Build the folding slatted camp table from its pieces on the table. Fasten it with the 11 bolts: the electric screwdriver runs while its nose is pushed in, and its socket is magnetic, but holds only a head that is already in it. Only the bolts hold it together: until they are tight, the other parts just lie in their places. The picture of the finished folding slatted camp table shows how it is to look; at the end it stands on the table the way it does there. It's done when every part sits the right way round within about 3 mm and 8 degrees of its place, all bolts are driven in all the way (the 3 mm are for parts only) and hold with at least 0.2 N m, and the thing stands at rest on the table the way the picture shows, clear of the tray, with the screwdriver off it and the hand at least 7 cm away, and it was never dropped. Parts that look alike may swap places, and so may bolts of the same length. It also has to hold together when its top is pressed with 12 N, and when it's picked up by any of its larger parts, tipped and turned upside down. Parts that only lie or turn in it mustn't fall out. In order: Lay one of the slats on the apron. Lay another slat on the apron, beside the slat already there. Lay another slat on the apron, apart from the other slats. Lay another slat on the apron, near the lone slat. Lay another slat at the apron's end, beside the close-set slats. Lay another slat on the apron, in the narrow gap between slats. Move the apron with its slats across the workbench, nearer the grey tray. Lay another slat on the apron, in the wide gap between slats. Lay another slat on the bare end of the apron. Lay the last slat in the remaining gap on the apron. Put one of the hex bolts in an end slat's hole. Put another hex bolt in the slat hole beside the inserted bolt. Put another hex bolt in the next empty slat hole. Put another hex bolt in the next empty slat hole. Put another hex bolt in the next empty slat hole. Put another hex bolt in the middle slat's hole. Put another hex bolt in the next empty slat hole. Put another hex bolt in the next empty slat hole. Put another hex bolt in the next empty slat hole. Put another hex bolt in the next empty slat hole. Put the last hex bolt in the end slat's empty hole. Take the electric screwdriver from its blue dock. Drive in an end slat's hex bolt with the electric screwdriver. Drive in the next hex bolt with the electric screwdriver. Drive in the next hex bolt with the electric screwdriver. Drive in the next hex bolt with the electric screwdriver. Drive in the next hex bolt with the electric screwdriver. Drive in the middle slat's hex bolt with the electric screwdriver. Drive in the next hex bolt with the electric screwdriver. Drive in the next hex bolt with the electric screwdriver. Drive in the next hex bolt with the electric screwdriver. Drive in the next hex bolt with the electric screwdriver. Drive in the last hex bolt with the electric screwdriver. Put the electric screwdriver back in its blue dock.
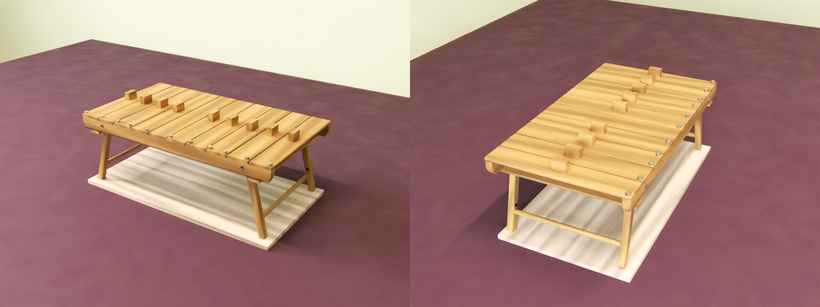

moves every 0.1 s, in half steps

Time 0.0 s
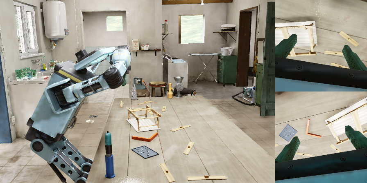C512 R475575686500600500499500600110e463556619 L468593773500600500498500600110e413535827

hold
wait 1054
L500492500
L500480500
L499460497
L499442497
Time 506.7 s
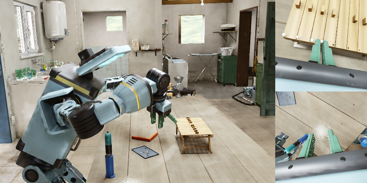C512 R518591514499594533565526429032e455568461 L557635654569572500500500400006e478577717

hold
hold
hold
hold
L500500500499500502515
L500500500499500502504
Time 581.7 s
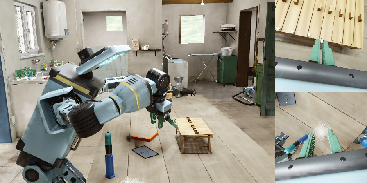C512 R518591514499594533565526429032e455567461 L554634628569572500500500400006e490574698

L509502500
L515502501
L517502502
L511504501
L506504501
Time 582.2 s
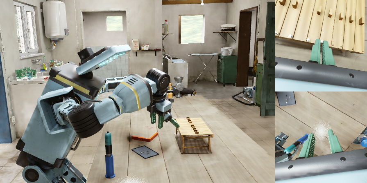C512 R518591514499594533565526429032e455567461 L557635629569572500500500400006e491575697

L503504499
L500504500
L500506500
hold
hold
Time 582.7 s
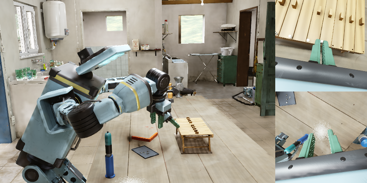C512 R518591514499594533565526429032e455567461 L558635629570572500500500400006e491576697

L499508502
hold
hold
hold
hold
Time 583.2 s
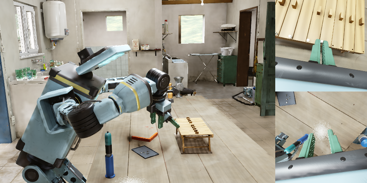C512 R518591514499594533565526429032e455567461 L558635629570571500500500400006e491576697

hold
hold
L500506500
L500504500
L499504502
L497504501
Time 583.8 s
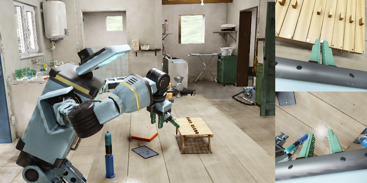C512 R518591514499594533565526429032e455567461 L558635629570572500500500400006e491576697

L499506502
L502506501
hold
hold
hold
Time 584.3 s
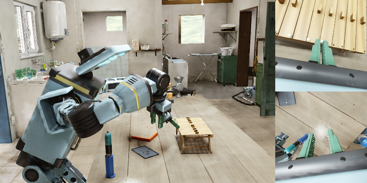C512 R518591514499594533565526429032e455567461 L557636629569572500500500400006e491576697

hold
hold
L500500500500500500514
L500500500500500500504
hold
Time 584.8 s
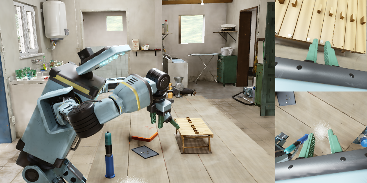C512 R518591514499594533565526429032e455567461 L557636629569572500500500400010e491576697

hold
hold
hold
hold
hold
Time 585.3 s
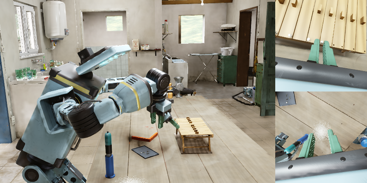C512 R518591514499594533565526429032e455567461 L557636629569572500500500400010e491576697

hold
hold
hold
hold
hold
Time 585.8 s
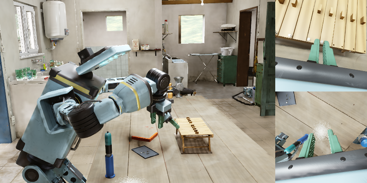C512 R518591514499594533565526429032e455567461 L557636629569572500500500400010e491576697

hold
hold
hold
hold
hold
